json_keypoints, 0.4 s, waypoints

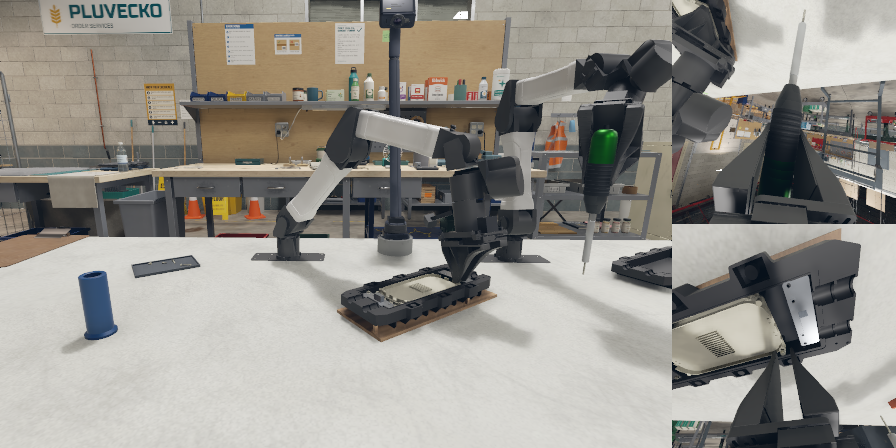R 333 82 52, 22 12 -97, -48 87 0, 17. L 405 274 253, 60 -57 -57, 69 73 0, 35. Camera 1019 -143 312, -97 -3 -22, -3 100 0
{"right": {"points": [307.2, 67.7, 168.5, 342.3, 66.1, 52.4, 324.5, 98.2, 52.3]}, "left": {"points": [333.4, 341.5, 320.8, 424.2, 293.7, 252.6, 386.3, 253.6, 252.7]}}

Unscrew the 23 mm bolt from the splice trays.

{"right": {"points": [303.2, 85.9, 172.7, 330.6, 63.6, 56.6, 336.0, 99.9, 56.7]}, "left": {"points": [333.7, 341.7, 320.8, 420.7, 290.0, 252.6, 389.8, 257.3, 252.7]}}
